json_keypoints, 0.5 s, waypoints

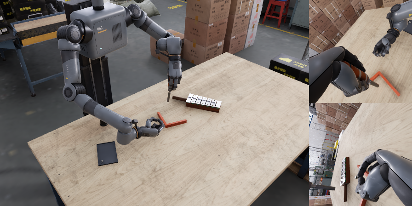R 550 -77 93, -32 94 9, 82 32 -47, 0, tips 17 40 107, 24 53 109, 6 45 63, -14 42 57. L 524 56 235, -14 -3 -99, -78 61 9, 21, tips 17 -26 123, 25 -63 125, 6 -64 125, -14 -43 56. Base. Camera 1245 -892 991, -53 60 -59, 75 66 -1
{"right": {"points": [588.2, -190.1, 82.8, 541.6, -80.1, 97.7, 558.1, -73.7, 88.3], "thumb": [17.4, 39.8, 107.2], "index": [24.5, 53.0, 108.9], "middle": [5.6, 45.0, 63.4], "ring": [-13.5, 42.4, 56.6]}, "left": {"points": [540.2, 58.8, 353.4, 507.3, 68.5, 236.6, 539.8, 43.2, 232.7], "thumb": [16.6, -25.8, 123.5], "index": [25.0, -63.1, 124.9], "middle": [5.6, -64.2, 124.7], "ring": [-13.6, -42.8, 56.2]}, "base": [0.0, 0.0, 0.000]}

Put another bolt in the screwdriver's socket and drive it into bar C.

{"right": {"points": [586.8, -188.7, 83.1, 539.9, -78.7, 97.9, 557.2, -72.0, 88.1], "thumb": [18.4, 43.6, 105.7], "index": [24.5, 48.3, 106.0], "middle": [5.6, 45.0, 63.3], "ring": [-13.3, 41.6, 57.0]}, "left": {"points": [544.1, -47.9, 374.6, 531.1, -39.2, 254.8, 552.0, -57.0, 254.4], "thumb": [21.5, -60.4, 109.6], "index": [23.9, -46.0, 118.8], "middle": [5.6, -49.9, 118.7], "ring": [-13.4, -42.3, 56.3]}, "base": [0.0, 0.0, -0.001]}
